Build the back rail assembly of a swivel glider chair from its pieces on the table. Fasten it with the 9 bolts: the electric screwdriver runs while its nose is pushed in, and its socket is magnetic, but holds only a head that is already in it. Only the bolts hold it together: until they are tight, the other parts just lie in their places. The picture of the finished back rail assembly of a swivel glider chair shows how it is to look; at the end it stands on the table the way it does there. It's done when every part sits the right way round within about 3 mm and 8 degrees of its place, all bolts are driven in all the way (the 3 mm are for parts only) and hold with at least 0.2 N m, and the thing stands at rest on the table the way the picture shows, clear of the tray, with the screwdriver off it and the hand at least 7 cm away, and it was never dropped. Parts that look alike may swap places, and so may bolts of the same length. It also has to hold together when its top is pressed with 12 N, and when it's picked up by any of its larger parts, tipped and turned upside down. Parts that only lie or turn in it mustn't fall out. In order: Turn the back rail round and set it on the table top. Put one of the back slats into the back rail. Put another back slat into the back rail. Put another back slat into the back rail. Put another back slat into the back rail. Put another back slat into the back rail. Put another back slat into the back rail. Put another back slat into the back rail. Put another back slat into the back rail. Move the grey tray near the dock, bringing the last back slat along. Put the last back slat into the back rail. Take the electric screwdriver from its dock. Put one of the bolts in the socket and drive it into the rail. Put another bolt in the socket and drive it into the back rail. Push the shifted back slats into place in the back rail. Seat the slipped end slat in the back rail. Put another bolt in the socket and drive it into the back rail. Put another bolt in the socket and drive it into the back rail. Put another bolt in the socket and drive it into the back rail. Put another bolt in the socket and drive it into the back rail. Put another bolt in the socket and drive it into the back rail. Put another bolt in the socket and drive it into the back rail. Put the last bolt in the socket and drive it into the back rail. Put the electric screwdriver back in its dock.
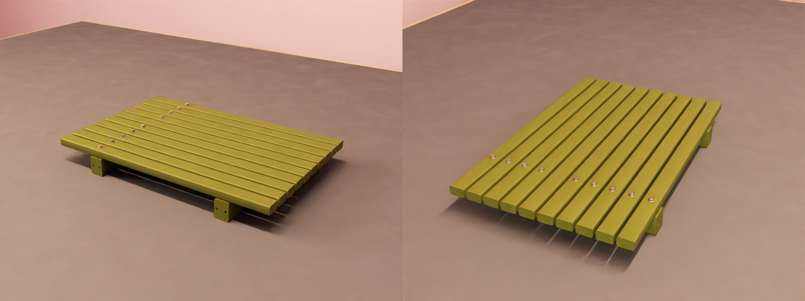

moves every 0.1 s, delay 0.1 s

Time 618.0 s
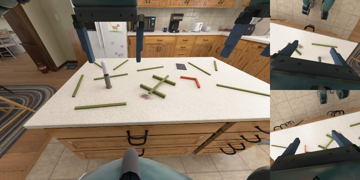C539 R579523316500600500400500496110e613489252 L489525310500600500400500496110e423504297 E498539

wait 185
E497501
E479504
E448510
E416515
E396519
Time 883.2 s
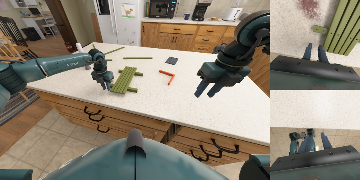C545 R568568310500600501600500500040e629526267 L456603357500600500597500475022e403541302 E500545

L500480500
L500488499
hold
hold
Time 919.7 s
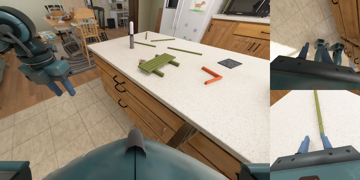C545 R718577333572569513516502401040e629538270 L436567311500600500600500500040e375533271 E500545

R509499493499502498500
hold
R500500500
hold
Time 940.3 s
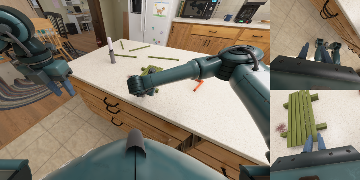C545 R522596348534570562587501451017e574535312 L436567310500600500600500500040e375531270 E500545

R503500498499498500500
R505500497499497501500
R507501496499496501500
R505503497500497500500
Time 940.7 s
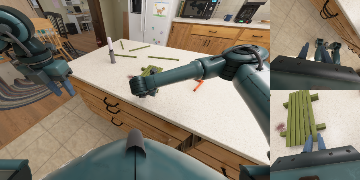C545 R524596347531570564589501455017e578534311 L436567310500600500600500500040e375531270 E500545

R502506499501499499500
R500506500502500498500
R500505500502500499500
R500503500
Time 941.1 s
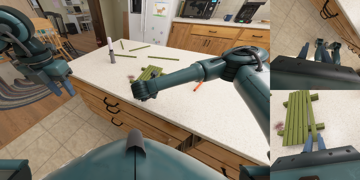C545 R524599347532568566590500456017e577535312 L436567310500600500600500500040e375531270 E500545

R500502500501500500515
R500501500500500500505
hold
R500499500
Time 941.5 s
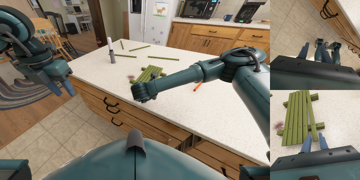C545 R524599347532567566590501456022e577536312 L436567310500600500600500500040e375531270 E500545

hold
R500494500
R500488500
R505487497500502499500
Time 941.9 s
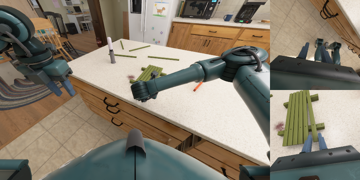C545 R524597347532567566590501456022e577535312 L436567310500600500600500500040e375531270 E500545

R513492492500505499500
R517497489501504500500
R518502489501502500500e513497496
R512507493
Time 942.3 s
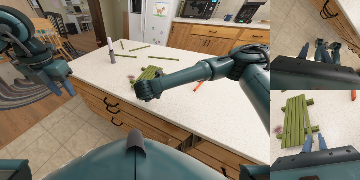C545 R530595343535567565588501452022e581534311 L436567310500600500600500500040e375531270 E500545

R503512498
R497512501
R493507503
R492502504
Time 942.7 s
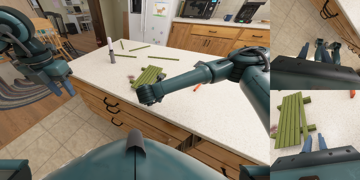C545 R531599343536567565587500451022e582535310 L436567310500600500600500500040e375531270 E500545

R493500503
R496500503
R497500502
R498500502
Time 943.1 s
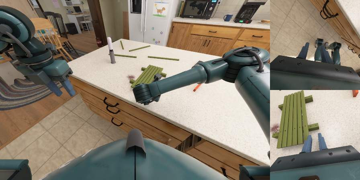C545 R528599344536567565587500451022e579536311 L436567310500600500600500500040e375531270 E500545

hold
R502499500
R504498498
R505493498
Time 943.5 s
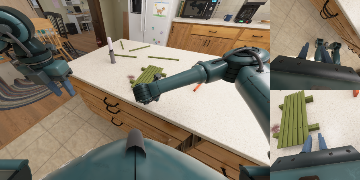C545 R529599344536567565587500451022e579536311 L436567310500600500600500500040e375531270 E500545

R504487497
R503482498
R501480500
R500485500
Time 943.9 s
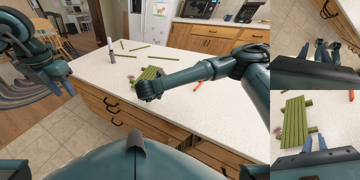C545 R530592343536567565587500452022e582532310 L436567310500600500600500500040e375531270 E500545

hold
hold
hold
hold
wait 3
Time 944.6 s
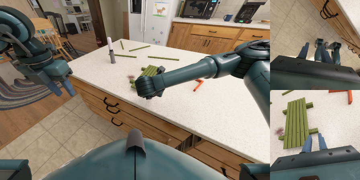C545 R530590343536567565587500451022e582531310 L436567310500600500600500500040e375531270 E500545

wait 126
R500499500500500500505
R506497496496498501500 L500505505500507500500
R514493489491495502505 L500511511500516500500
R524487481485492504500 L500515514500520500500
R531481474481489505504e556484468 L500515514500520500500
